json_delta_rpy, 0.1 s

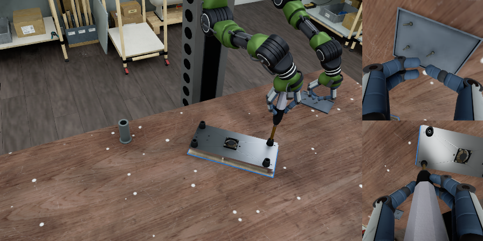R 601 -269 970, 2 1 -100, -64 -77 -2, 19, tips 0 -17 145, 12 20 146, -12 18 146. L 526 103 795, -19 -13 -97, 84 50 -23, 8, tips 0 13 129, 12 -12 130, -12 -12 131. Base. Camera 1071 -1044 1683, -59 44 -68, 59 81 2

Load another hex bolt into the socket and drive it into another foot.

{"right": {"grip": 0.03}, "left": {"position": {"x": 0.3, "y": 0.3, "z": -0.4}}}
